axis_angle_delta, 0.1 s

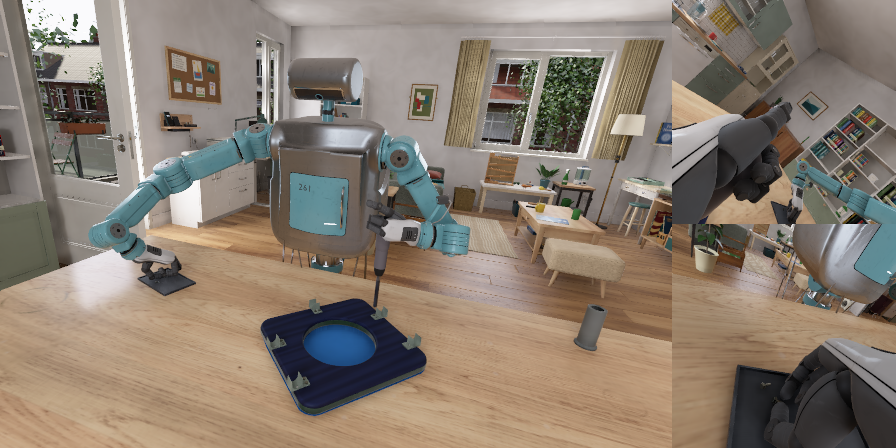R 397 -389 -1, -21 -16 -96, -70 71 4, 0, tips 18 36 107, 19 58 108, 7 43 74. L 354 198 276, -34 -94 7, -94 34 -3, 0, tips 65 -95 80, 22 -33 64, 5 -30 62. Base. Camera 1108 356 497, -91 -27 -30, -31 95 7

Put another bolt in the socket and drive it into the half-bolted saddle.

right position: 0.0 0.0 -0.1; rotation: -0.51 -0.73 -0.45 0.1; gripper: 0.1; thumb: 0.0 0.0 0.0; middle: 0.0 0.0 0.0
left position: -0.1 0.1 0.6; rotation: 0.60 -0.78 0.20 0.2; thumb: -0.1 -0.1 0.0; index: 0.0 -0.3 -0.3; middle: 0.0 -0.4 -0.5
base: 0.0 0.0 0.0
